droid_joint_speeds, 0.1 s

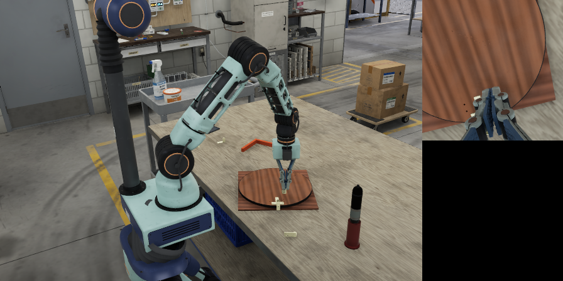R joints 14 37 27 112 -27 37 -30, 481 64 834, 0 0 -100, 87 -50 0, 0. Torso joints 331. Base. Camera -315 -1018 1635, 38 83 -41, 90 -44 -6

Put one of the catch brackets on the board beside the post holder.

[0.03, 0.05, -0.09, 0.12, -0.08, -0.18, 0.00, 1.00, 0.000, 0.000, 0.000, 0.00]
